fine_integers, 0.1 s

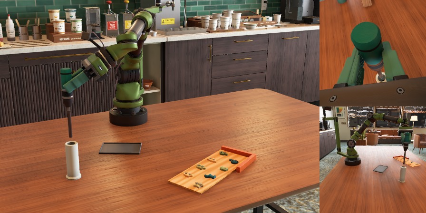R 39 -556 300, -68 -49 -54, -58 81 -1, 32. Camera 664 -1599 605, -29 91 -30, 95 31 0
3899,-55630,29992,6590,-20627,3704,3238

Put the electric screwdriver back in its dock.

3900,-55629,29790,6585,-20611,3712,0
